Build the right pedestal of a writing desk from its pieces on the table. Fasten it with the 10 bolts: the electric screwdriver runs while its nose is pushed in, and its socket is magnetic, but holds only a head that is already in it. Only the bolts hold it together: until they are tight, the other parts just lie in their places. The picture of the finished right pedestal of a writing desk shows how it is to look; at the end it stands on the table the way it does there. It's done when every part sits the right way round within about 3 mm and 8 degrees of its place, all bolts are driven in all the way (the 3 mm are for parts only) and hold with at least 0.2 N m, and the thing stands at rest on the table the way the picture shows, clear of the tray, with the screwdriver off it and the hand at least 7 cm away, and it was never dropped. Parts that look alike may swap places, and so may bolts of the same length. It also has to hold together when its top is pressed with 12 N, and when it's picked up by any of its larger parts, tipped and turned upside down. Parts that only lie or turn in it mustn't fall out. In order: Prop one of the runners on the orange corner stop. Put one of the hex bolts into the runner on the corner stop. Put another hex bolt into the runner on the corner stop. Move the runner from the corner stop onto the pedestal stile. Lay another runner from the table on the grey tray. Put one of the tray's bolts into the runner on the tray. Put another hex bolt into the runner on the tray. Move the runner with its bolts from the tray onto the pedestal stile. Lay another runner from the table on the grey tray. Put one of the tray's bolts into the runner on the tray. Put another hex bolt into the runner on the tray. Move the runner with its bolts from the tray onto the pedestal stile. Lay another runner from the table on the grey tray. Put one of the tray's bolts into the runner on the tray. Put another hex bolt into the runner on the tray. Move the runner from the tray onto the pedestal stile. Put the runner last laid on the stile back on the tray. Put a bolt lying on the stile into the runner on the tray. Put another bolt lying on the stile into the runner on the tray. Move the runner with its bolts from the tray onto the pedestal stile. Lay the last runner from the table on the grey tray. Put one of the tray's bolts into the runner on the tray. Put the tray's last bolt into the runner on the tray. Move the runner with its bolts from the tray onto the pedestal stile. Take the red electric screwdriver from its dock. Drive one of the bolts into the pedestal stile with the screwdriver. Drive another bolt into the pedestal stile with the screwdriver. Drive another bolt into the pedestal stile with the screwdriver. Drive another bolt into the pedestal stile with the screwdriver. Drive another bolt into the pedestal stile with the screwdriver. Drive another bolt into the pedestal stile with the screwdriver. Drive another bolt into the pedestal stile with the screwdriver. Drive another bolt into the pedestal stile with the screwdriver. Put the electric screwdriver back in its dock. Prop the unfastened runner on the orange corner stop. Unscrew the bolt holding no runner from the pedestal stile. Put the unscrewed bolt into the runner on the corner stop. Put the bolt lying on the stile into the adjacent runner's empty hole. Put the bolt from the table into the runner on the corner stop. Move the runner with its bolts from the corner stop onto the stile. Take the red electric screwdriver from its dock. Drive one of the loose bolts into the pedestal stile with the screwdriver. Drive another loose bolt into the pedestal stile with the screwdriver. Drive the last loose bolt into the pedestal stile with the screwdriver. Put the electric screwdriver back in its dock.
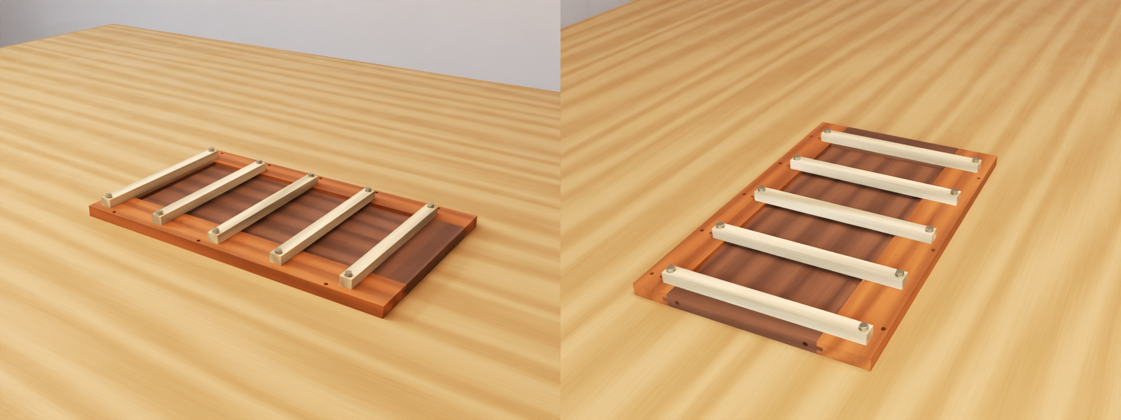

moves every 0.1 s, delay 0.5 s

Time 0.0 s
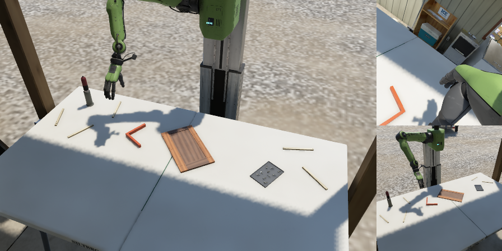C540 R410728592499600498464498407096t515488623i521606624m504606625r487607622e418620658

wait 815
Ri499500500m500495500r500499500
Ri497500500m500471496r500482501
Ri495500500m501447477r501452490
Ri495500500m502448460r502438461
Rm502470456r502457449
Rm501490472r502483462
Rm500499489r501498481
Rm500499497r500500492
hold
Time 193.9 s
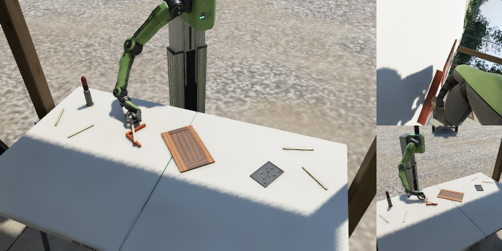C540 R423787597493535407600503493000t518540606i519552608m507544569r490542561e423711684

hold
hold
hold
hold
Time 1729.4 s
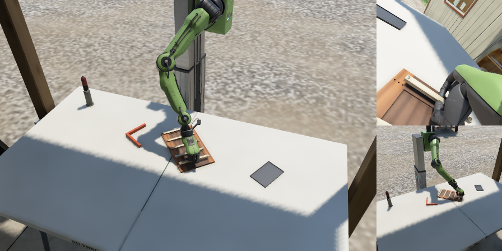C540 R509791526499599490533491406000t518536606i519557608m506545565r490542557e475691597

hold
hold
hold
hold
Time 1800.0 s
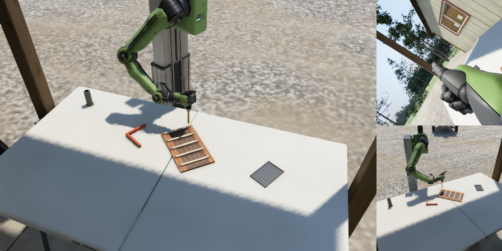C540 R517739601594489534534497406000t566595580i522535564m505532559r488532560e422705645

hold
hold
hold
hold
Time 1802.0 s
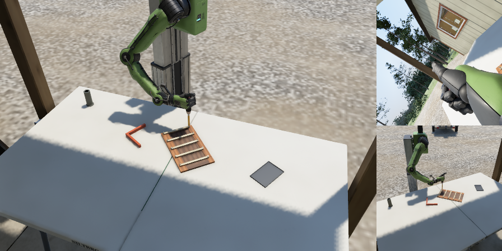C540 R517741600594487531531498405000t566595580i522535564m505532559r488532560e423706646

hold
Rr500502496
hold
hold
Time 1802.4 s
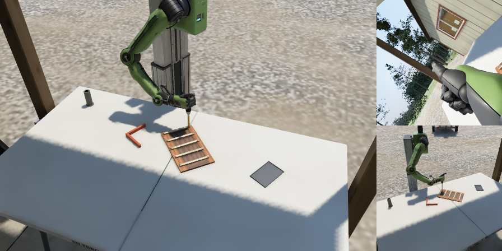C540 R517742600594487530530498405000t566595580i522535564m505532559r488532560e423707646

hold
hold
hold
hold
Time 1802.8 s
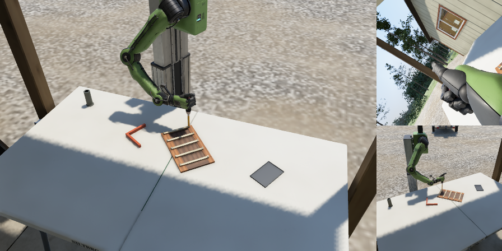C540 R517742600594487530530498405000t566595580i522535563m505532559r488532560e423707646

hold
hold
hold
hold
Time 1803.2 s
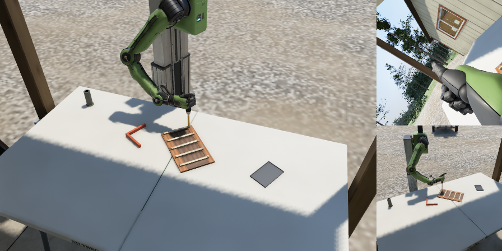C540 R517742600594487530530498405000t566595580i522535563m505532559r488532560e423707646

hold
hold
hold
R500499500500499500500
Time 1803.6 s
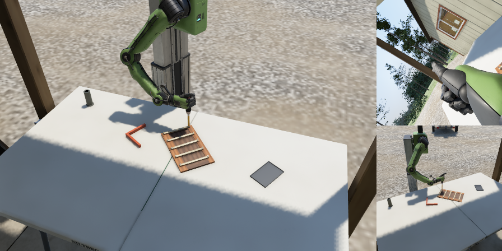C540 R517742600594487530530498405000t566595580i522535563m505532559r488532560e423707646

hold
R500500500
R500501500
R501502500
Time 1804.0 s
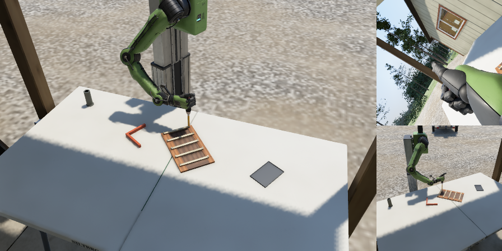C540 R517742600594487530530498405000t566595580i522535563m505532559r488532560e423707646

R501501501500500501500
hold
R499500500500501500500r500502496
hold
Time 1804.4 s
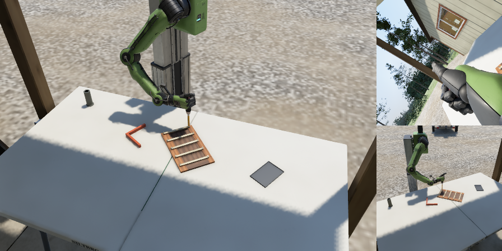C540 R517742600594487531531498405000t566595580i522535563m505532559r488532560e423706646

hold
hold
hold
hold
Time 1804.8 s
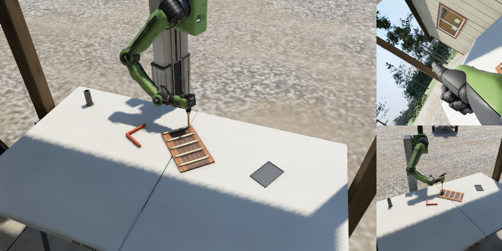C540 R517742600594487531531498405000t566595580i522535563m505532559r488532560e423707646

hold
hold
hold
hold
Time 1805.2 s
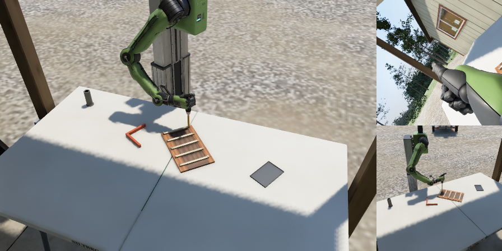C540 R517742600594487530530498405000t566595580i522535563m505532559r488532560e423707646

hold
hold
hold
hold
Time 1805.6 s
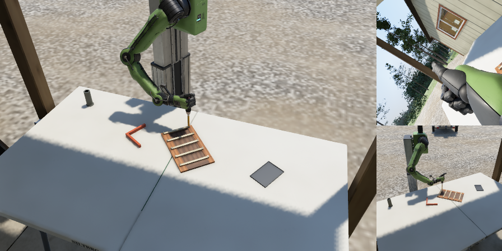C540 R517742600594487530530498405000t566595580i522535563m505532559r488532560e423707646

hold
R501501500500501501500
R503503501499502501500
R503503502499502501500
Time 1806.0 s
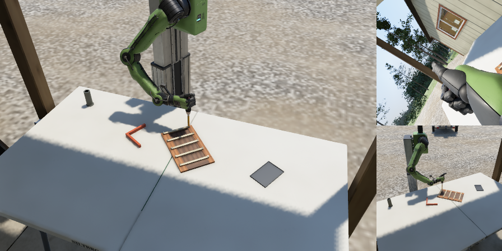C540 R517742600594487530530498405000t566595580i522535563m505532559r488532560e423707646

R501503501
R500504500500501500500
R500504499
R500504499501501500500
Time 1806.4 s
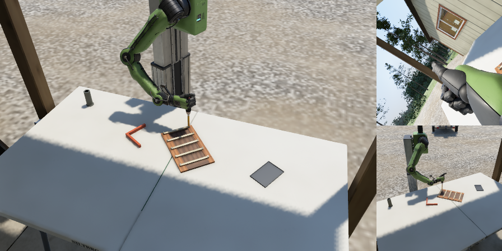C540 R518743600595488529529497404000t566595580i522535563m505532559r488532560e424707647

R499504499
R499504499
hold
R499503499501501499500
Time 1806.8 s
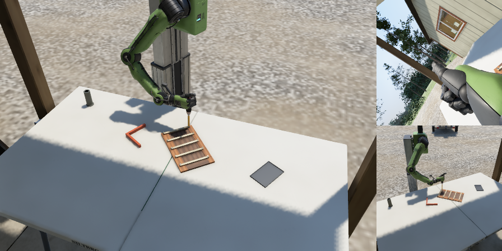C540 R518743600595490528528496404000t566595580i522535563m505532559r488532560e424707648

R499503499
hold
R498503499
hold
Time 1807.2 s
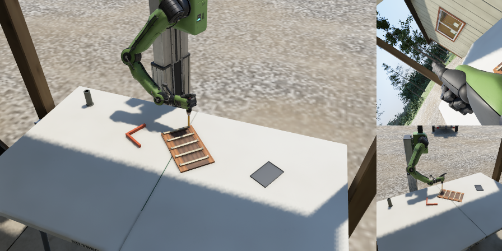C540 R519744600596490527527496404000t566595580i522535563m505532559r488532560e424708648

hold
hold
hold
R498503499
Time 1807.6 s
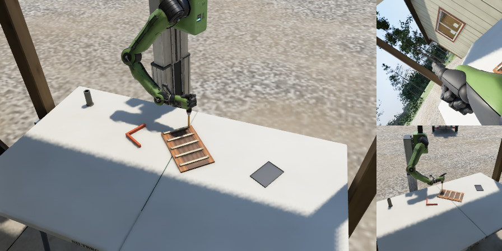C540 R519744600596491527527496404000t566595580i522535563m505532559r488532560e424708648

hold
hold
hold
hold
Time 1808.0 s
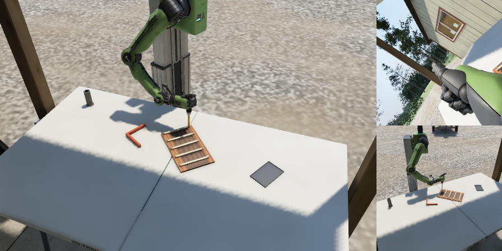C540 R519744600596491527527496404000t566595580i522535563m505532559r488532560e424708648

hold
R499503499
hold
hold
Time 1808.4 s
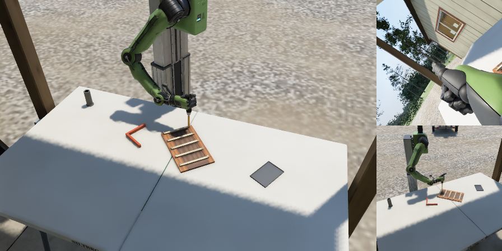C540 R518744600596490527527496404000t566595580i522535563m505532559r488532560e424708648

R498503499
hold
R499503499
hold
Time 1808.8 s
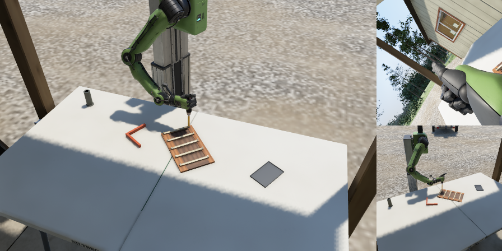C540 R519744600596490527526496404000t566595580i522535563m505532559r488532560e425708648

hold
hold
hold
R499503499
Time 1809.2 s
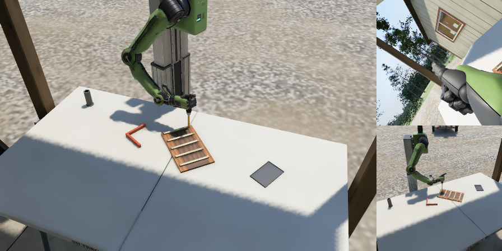C540 R518744600596490527526496404000t566595580i523535563m505532559r488532560e425708648

hold
R499503499
hold
R498503499501501499500
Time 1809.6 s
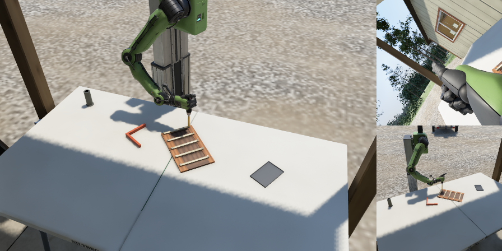C540 R519744600596490527526496404000t566595580i523535563m505532559r488532560e425708648

hold
hold
R499503499
hold
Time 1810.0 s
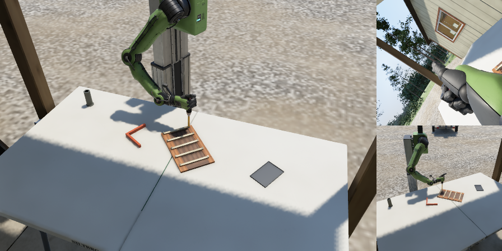C540 R519745600596490527527496404000t566595580i523535563m505532559r488532560e424708648

hold
R499503499
hold
hold
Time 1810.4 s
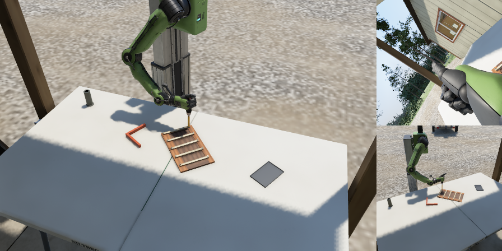C540 R519745600596490526526496403000t566595580i523535563m505532559r488532560e425708649

hold
R499503499
hold
hold
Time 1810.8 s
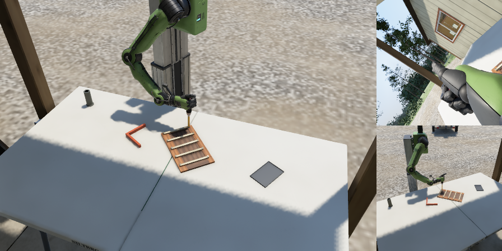C540 R519745600596490526526496403000t566595580i523535563m505532559r488532560e425708649

R499503499
hold
R499504499
hold
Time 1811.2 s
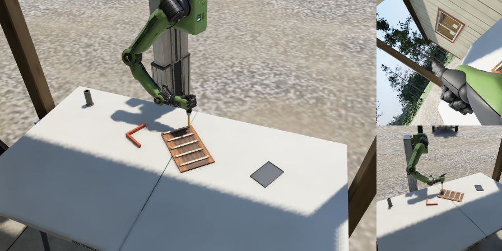C540 R519745600596490526526496403000t566595580i523535563m505532559r488532560e425708649

R498503499501501499500
R498503498r500502495
hold
hold
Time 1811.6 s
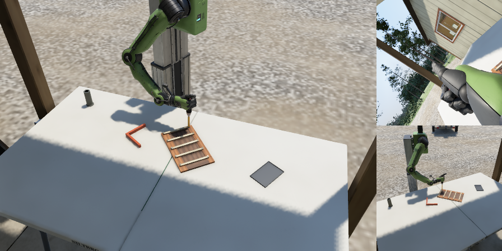C540 R519745600596490526526496403000t566595580i523535563m505532559r488532560e425708649

R499504500
hold
hold
hold
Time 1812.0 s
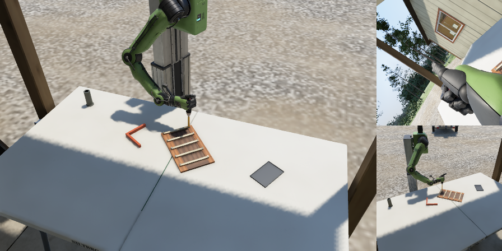C540 R519745600596490526525496403000t566595580i523534563m505531558r489531560e425708649

hold
hold
hold
hold
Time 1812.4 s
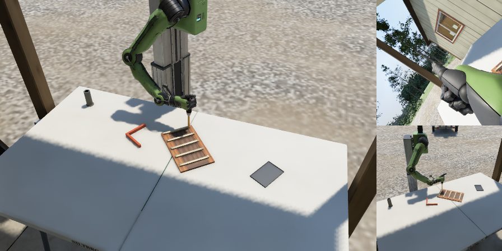C540 R519745600596491525525496403000t566595580i523534563m505531558r489531559e425709649

hold
hold
hold
hold
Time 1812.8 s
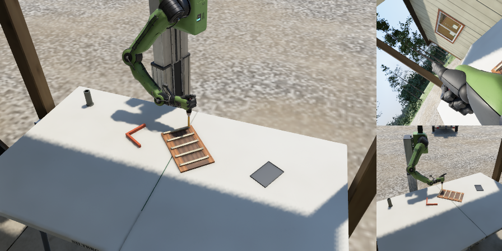C540 R519745600596491525525496403000t566595580i523534563m505531558r489531559e425709649

hold
hold
hold
hold
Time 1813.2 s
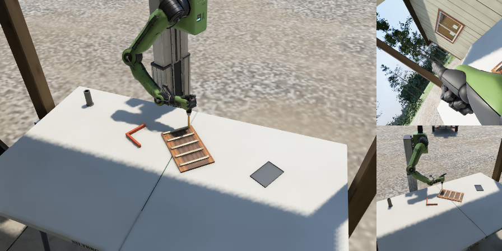C540 R519745600596491525525496403000t566595580i523534563m505531558r489531559e425708649

hold
hold
R498504498
R498503496503499499500
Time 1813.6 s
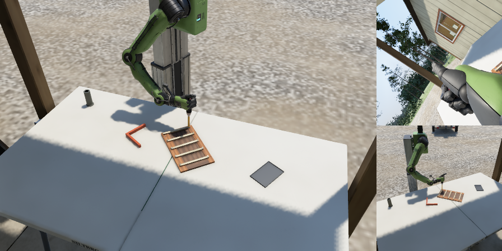C540 R519745600596491525525496403000t566595580i523534563m505531558r489531559e425708649

R499501493505499499500
R499500492506498499500
R499499491507498499500
R500500491507498499500
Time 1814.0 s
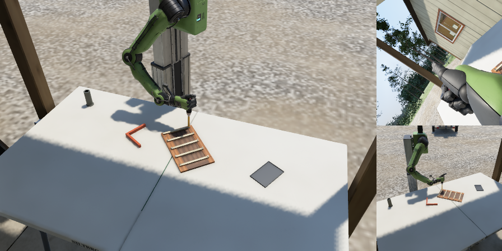C540 R519745600596491525525496403000t566595580i523534563m505531558r489531559e425708649

R501501490507499500500
R500501490507500500500
R500501490506500500500
R500502491506500500500
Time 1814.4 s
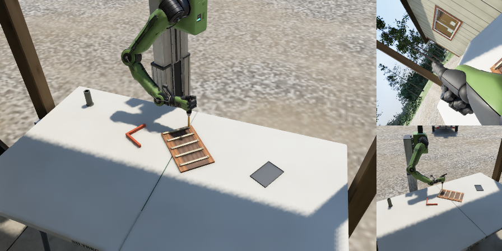C540 R519745598596490527527501404000t566595580i523534563m505531558r489531559e425708647

R500503491506500500500
R500503491506500501500
R501503490507500501500
R501503490507501501500
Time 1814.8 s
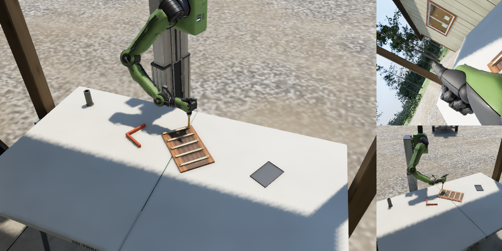C540 R519744593595488527529511405000t566595580i523534563m505531558r489531559e424707642

R501503491506502501500
R501503491506502501500
R501504491506502501500
R501505491506502501500
